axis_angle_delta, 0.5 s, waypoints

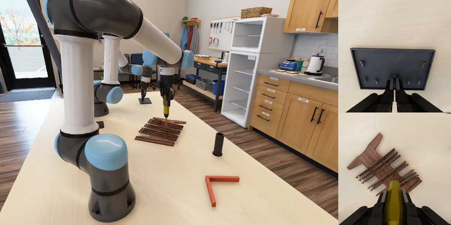R 407 -19 193, 1 -2 -100, 14 -99 2, 29. L 429 579 30, -17 2 -98, -11 -99 0, 2. Camera 39 -926 521, 36 85 -37, 92 -38 3

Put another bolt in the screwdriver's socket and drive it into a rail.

right position: 0.0 0.1 -0.4; rotation: 0.97 -0.23 -0.01 0.7; gripper: 1.9
left position: 0.3 -0.2 2.8; rotation: 0.87 0.48 -0.08 0.1; gripper: 0.1
